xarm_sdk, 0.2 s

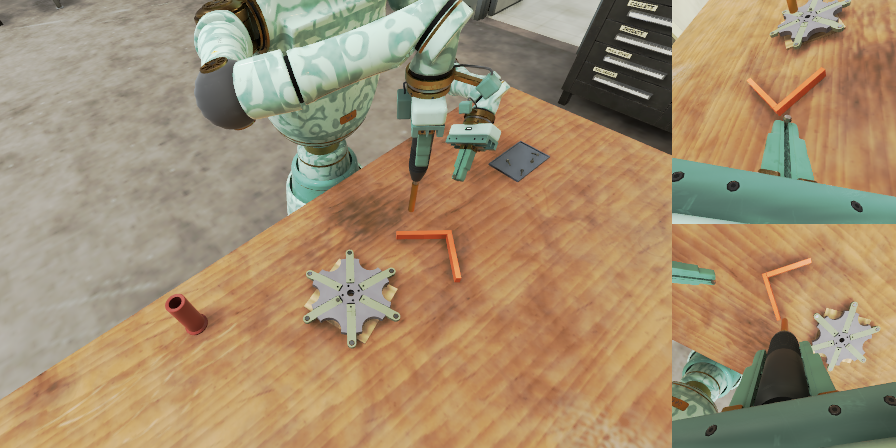R 512 -126 298, 2 2 -100, 71 -70 0, 35. L 499 53 110, 33 -75 -58, -88 -3 -47, 3. Base. Camera 807 -522 712, -51 34 -79, 63 77 -7
right.set_servo_cartesian([511.8, -125.7, 298.2, -179.8, -1.8, 45.2])
right.set_gripper_position(270)
left.set_servo_cartesian([499.3, 53.0, 109.7, -140.8, -41.9, -116.6])
left.set_gripper_position(21)
base.move(0.0, 0.0, 0.0)

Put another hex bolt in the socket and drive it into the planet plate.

right.set_servo_cartesian([511.4, -117.7, 295.7, -179.8, -2.0, 45.3])
right.set_gripper_position(195)
left.set_servo_cartesian([497.1, 3.9, 112.4, -142.2, -56.8, -108.5])
left.set_gripper_position(0)
